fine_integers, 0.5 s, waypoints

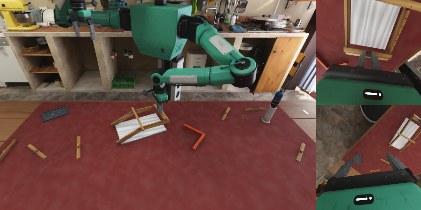R 444 -233 464, 0 0 -100, 0 100 0, 110. L 383 199 105, -1 1 -100, -57 -82 0, 17. Base. Camera 1039 583 700, -69 -41 -60, -52 85 1
44355,-23257,46351,24,-31374,8,11000,38295,19860,10533,-29945,9408,171,1654,0,0,0

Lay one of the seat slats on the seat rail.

44345,-23248,46355,24,-31373,25,11000,38030,19855,9725,-29943,9410,169,819,2,6,2
